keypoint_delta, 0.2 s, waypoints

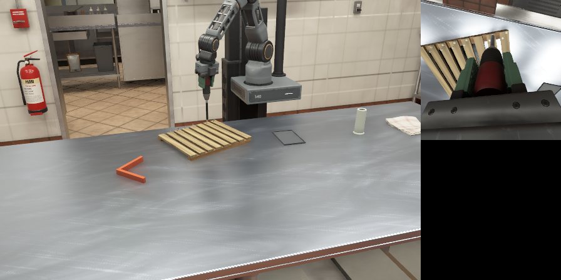R -30 429 1648, -9 99 12, 82 1 58, 35. Base. Camera 638, -1 40 92, 100 2 0

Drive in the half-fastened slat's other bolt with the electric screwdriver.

R499505500508500505493500495 B500500500
